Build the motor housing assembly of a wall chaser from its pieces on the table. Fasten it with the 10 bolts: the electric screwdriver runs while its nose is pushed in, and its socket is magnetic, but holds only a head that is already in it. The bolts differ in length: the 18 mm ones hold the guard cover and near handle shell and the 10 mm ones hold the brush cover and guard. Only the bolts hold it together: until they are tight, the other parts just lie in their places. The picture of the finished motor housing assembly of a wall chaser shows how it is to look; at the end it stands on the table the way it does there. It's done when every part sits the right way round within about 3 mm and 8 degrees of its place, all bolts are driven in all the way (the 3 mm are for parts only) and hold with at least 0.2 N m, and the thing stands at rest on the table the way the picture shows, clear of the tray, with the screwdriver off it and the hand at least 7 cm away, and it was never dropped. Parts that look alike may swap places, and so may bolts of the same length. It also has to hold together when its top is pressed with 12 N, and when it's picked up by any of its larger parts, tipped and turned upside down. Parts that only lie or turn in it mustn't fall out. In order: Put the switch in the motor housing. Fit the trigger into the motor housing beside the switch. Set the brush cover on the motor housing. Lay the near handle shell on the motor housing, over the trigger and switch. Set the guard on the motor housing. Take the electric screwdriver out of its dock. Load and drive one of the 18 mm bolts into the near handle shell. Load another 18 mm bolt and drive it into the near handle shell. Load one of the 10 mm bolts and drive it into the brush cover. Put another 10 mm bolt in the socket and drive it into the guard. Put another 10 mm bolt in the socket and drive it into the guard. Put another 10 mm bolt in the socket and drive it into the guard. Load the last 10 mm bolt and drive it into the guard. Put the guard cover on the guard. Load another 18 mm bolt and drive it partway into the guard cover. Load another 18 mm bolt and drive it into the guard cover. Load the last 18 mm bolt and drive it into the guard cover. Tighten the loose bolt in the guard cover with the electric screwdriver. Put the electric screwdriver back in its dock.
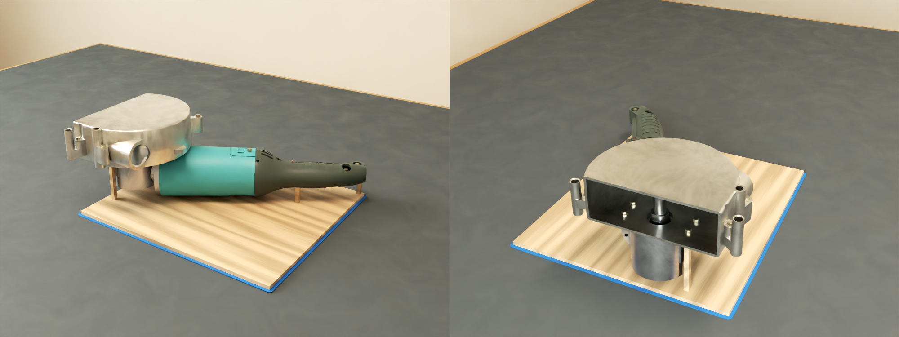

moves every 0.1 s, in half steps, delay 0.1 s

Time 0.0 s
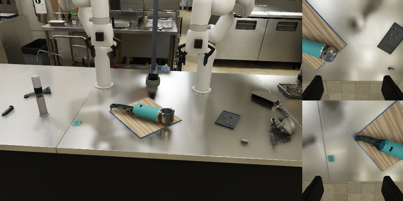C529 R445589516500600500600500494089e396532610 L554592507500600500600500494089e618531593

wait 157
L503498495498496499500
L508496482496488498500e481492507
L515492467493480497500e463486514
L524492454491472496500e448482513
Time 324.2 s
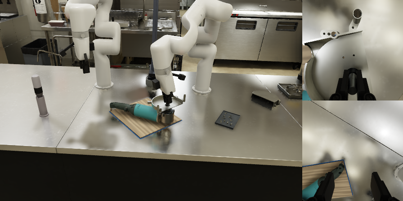C529 R420605519500600500455500589060e426529625 L524633492520598510543500410012e578535560

L500506500
L500506500
L500508500501500498500
L501508498
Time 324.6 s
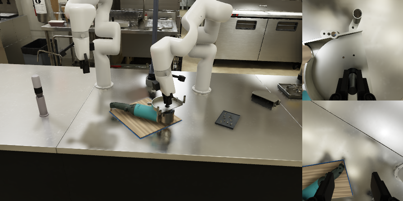C529 R420605519500600500455500589060e426529625 L524635492520597510543500410012e578535559

L498508499
L498506499
L497508501
L500510500
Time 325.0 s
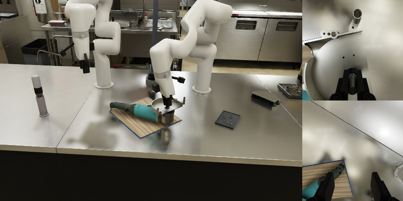C529 R420605519500600500455500589060e426529625 L524637492521597510543500410012e577536558

L502510501
L500508500
L500506500
L500506500
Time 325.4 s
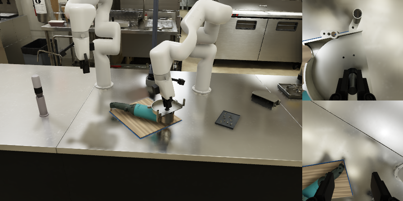C529 R420605519500600500455500589060e426529625 L524640492521597510543500410012e577536557

L500504500
hold
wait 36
L500502500
hold
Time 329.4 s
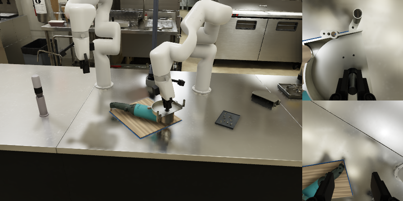C529 R420605519500600500455500589060e426529625 L524640492521597510543500410012e577536557

L500504500
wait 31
L499506502500500500514
L499506502500500500512
hold
hold
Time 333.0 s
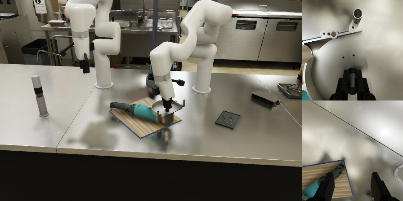C529 R420605519500600500455500589060e426529625 L524640492521597510543500410015e577537557

hold
hold
hold
L501498498
L501496498
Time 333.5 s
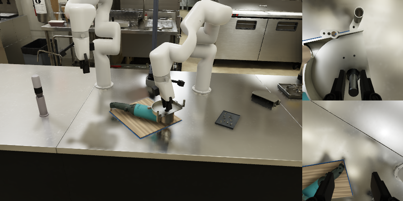C529 R420605519500600500455500589060e426529625 L524641492521597510543500410025e577537557

L498490499
L496484498
L495478497
L493472497
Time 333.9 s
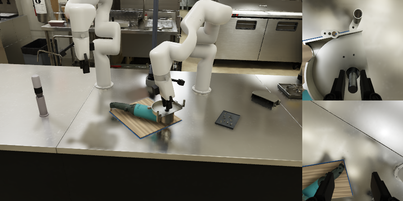C529 R420605519500600500455500589060e426529625 L523639492521597510543500410025e577536558

L493464497
L491460496500500500540
L493458497500500500540
L493452497500500500540
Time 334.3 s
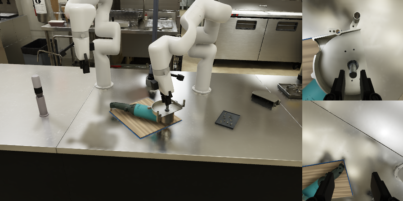C529 R420605519500600500455500589060e426529625 L522631491521597510543500410025e577535559

L494450495500500500540
L495456497500500500536
L496466498
L496474498
